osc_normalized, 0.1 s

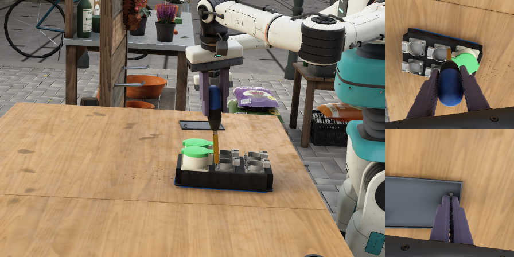R 490 -370 777, -14 0 -99, -96 -23 14, 3. L 454 241 975, -4 -24 -97, 89 42 -15, 36. Base. Camera 337 1789 1363, 10 -96 -27, -99 -12 6

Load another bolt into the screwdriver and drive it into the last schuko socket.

[0.000, 0.000, 0.000, 0.000, 0.000, 0.000, 1.00, -0.035, -0.039, -0.004, 0.055, -0.054, -0.004, 0.59, 0.000, 0.000, 0.000]
